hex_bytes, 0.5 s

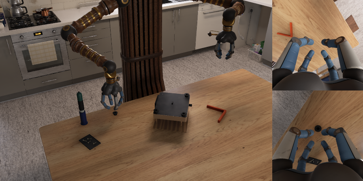R -188 990 1472, 0 100 0, 43 0 -90, 44, tips 0 -32 179, 32 0 179, 0 32 179, -32 0 178. L 574 773 1723, 0 100 0, -43 0 90, 44, tips 0 32 179, 32 0 179, 0 -32 179, -32 0 179. Base. Camera 1832, -2 51 86, 100 4 0

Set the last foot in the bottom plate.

8267D98BB800800800C5C800800800800800800800800800800800800800800800800800800C56800800800800800800800800800800800800800800800
